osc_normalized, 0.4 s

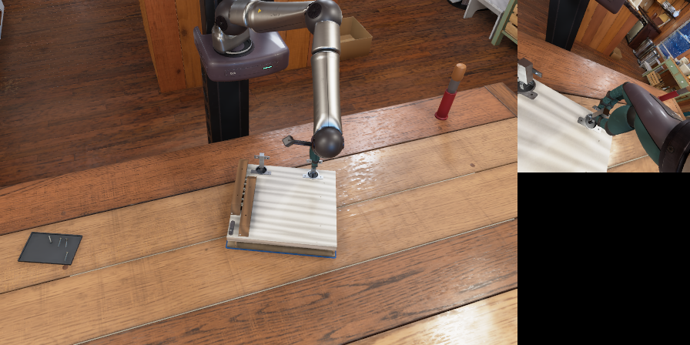R 513 123 98, -5 0 -100, -91 42 5, 9, tips 16 36 124, 23 60 125, 6 61 124, -10 43 56, -22 41 51. Base. Camera 1362 -338 1087, -64 21 -74, 31 95 1

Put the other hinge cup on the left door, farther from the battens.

[0.000, 0.000, 0.000, 0.000, 0.000, 0.000, 0.84, -0.007, -0.093, 0.030, 0.006, 0.053, 0.013, 0.004, 0.043, 0.012, 0.000, 0.000, 0.000, 0.000, 0.000, 0.000, 0.000, 0.000, 0.000]
